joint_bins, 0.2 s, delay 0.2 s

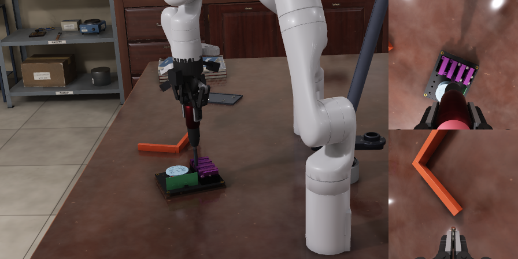R joints -24 39 -9 110 -19 49 63, 415 -336 827, -17 40 -90, 50 -75 -43, 2. L joints 66 26 32 96 -16 62 -75, 377 17 964, -1 0 -100, -71 70 0, 37. Camera 175 1571 1524, 12 -92 -36, -99 -10 -7

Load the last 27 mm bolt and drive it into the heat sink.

132 135 113 126 123 126 139 0 128 128 128 128 128 128 128 0
